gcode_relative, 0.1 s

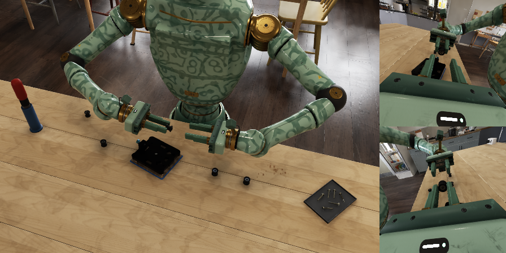R 450 -5 143, 0 99 -15, 100 1 2, 21. L 446 85 147, 0 -100 -5, -100 0 -1, 38. Base. Camera 1168 294 917, -68 -20 -71, -30 95 2

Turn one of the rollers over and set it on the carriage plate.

T1 G91 G1 X3.0 Y-4.4 Z-2.4 A-4.8 B-0.7 C0.3 S15.0
T2 G91 G1 X2.4 Y12.2 Z-3.8 A4.9 B-1.1 C-0.5 S39.8
